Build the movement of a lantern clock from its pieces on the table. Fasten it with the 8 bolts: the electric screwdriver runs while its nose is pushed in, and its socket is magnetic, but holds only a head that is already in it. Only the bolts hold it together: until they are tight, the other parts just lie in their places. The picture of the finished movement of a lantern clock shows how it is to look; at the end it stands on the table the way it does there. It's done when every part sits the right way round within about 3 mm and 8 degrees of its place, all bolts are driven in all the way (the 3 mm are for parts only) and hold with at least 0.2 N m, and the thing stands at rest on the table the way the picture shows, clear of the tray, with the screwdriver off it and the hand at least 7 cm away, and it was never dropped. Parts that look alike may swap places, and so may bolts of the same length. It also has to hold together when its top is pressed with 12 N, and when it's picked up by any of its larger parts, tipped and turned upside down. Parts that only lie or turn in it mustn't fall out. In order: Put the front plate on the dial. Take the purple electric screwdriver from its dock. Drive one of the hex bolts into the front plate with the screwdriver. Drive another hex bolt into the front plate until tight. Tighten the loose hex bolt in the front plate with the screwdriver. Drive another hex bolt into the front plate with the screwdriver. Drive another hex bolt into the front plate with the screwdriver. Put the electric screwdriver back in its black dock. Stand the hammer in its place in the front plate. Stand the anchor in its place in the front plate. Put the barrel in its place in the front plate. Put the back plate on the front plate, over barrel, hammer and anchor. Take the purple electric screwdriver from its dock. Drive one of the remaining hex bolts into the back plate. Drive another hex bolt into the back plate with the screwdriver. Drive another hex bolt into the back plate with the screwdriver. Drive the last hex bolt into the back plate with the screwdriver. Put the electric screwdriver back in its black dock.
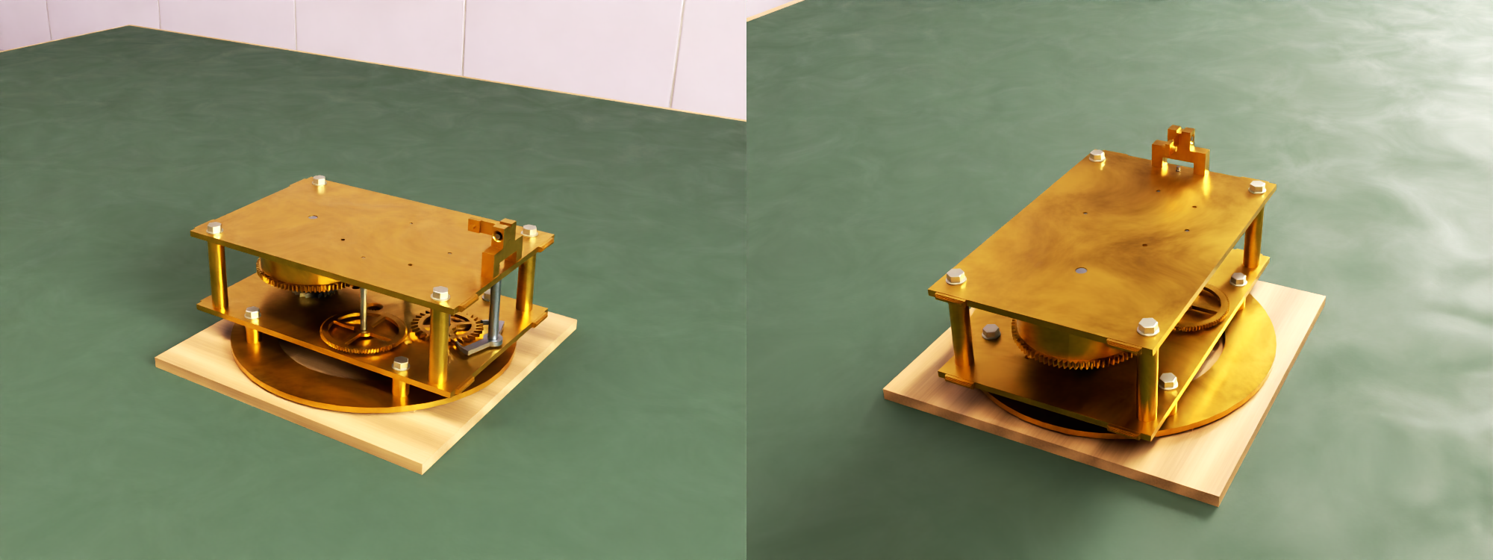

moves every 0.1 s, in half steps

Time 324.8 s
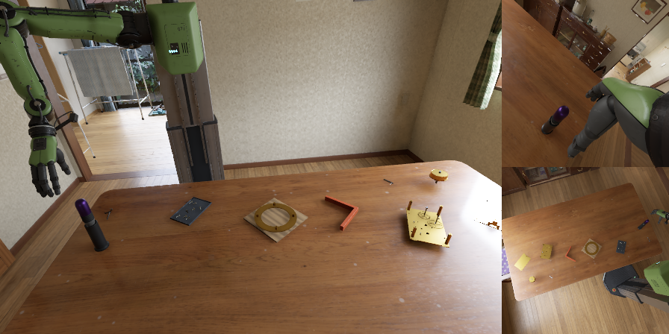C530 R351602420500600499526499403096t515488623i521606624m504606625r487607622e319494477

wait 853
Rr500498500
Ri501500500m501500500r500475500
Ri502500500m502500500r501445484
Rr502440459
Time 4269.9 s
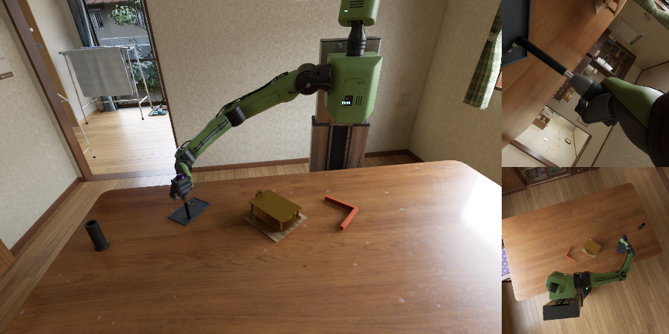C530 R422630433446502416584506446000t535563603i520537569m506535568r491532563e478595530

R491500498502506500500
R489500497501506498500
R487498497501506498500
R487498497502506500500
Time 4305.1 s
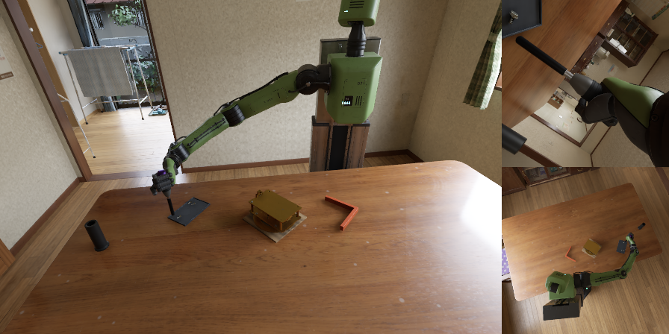C530 R405624436430502429571505430000t535563603i520537569m505535568r491532563e477594526

hold
Rr499511487
hold
hold
hold
hold
hold
Rm500512491
hold
hold
hold
hold
hold
hold
hold
hold
hold
hold
hold
hold
hold
Rr500511487
hold
hold
Rr499511487
hold
hold
Rm500512491
hold
hold
hold
hold
hold
hold
Rr498511487
hold
hold
hold
hold
hold
Rr499511487
hold
hold
hold
hold
hold
hold
hold
hold
hold
hold
Ri500509488
hold
hold
hold
hold
hold
Ri501509488
hold
hold
hold
hold
hold
Rr500511487
Ri502509488
hold
Rr499511487
hold
hold
hold
hold
hold
hold
Ri501509488
hold
Rr498511487
hold
hold
hold
hold
Rm499512491
Rr499511487
hold
hold
Ri501510488
hold
Rm500512491
hold
hold
hold
hold
hold
hold
hold
hold
Rm500512491
hold
hold
hold
hold
hold
hold
hold
hold
Rr500511487
hold
hold
Rr499511487
Rm500512491
hold
hold
hold
hold
hold
hold
hold
hold
Rr498511487
hold
hold
hold
hold
Rr499511487
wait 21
Rr500511487
hold
hold
Rr499511487
hold
hold
hold
hold
hold
hold
hold
hold
Rr498511487
hold
hold
hold
hold
Rr499511487
hold
hold
hold
hold
hold
hold
hold
hold
hold
hold
hold
hold
hold
hold
R502498501
R505500505502498500500i502509488
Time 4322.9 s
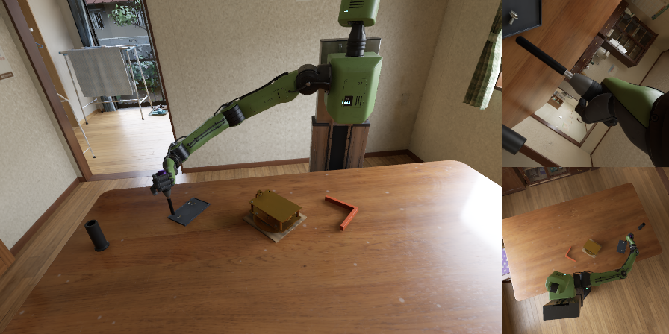C530 R405625436430502429571505430000t535563603i520537569m506535568r491532563e477594526

R510502508502494500500m499512491
R518506514500488500500
R523508519500484500500
R519512518502488500500
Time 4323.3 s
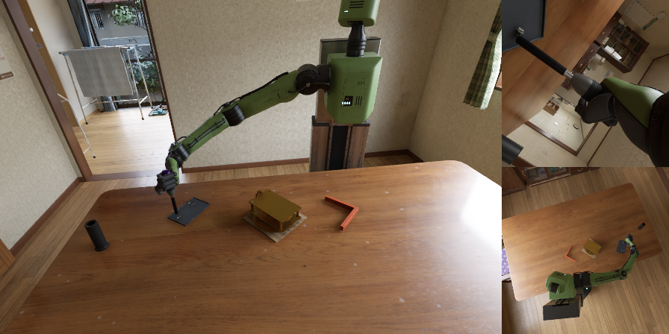C530 R408626439436502423577506436000t535563603i520537569m505535568r491532563e477594527

R513512511
R508514506
R503512503500502500500m500512491
R502508500r500511487
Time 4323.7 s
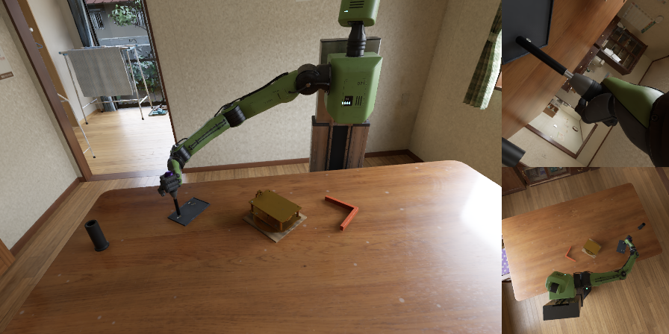C530 R409629440436502423577506437000t535563603i520537569m505535568r491532563e478595528

R505502495
R507498494i501510488
R507498496502498500500r499511487
R508498498
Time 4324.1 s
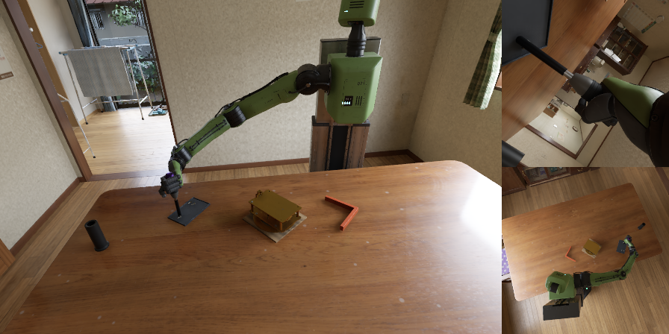C530 R411630439437502422577506437000t535563603i520537569m505535568r491532563e478595528

R507498496502498500500
R507498496
R509498496
R507498494
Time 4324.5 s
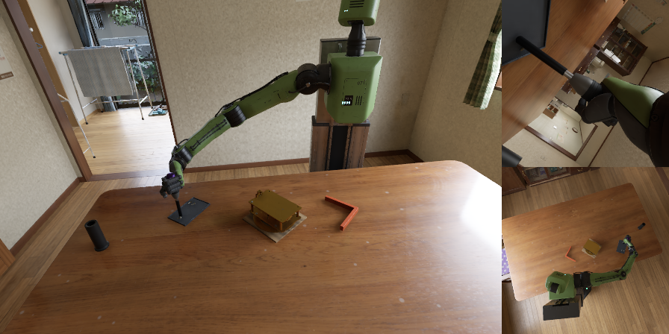C530 R412630438437503422578507438000t535563603i520537569m505535568r491532563e478595528

R507498494
R504498493
R502498493
R502498493m500512491r498511487
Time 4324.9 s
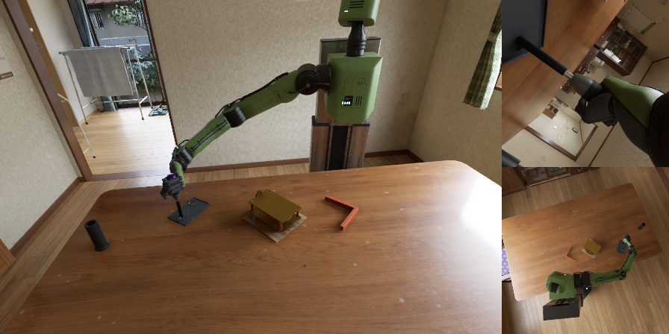C530 R413630436437503422578507437000t535563603i520537569m505535568r491532563e478595528

R502496493
R502496493500502500500
R500498494
R500498494500504500500
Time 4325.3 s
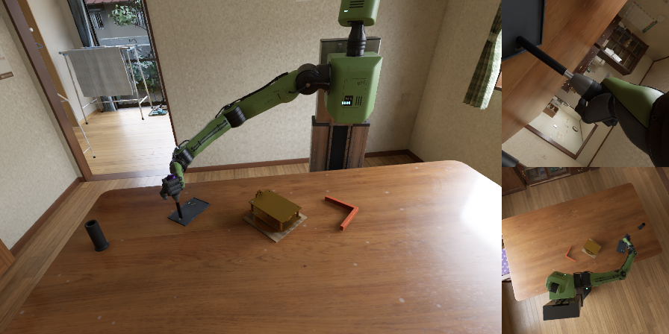C530 R413630435436502423577507436000t535563603i520537569m505535568r491532563e478596528

R499500496i501510488r499511487
R496498499501502498500
R494498501501504498500
R492498500
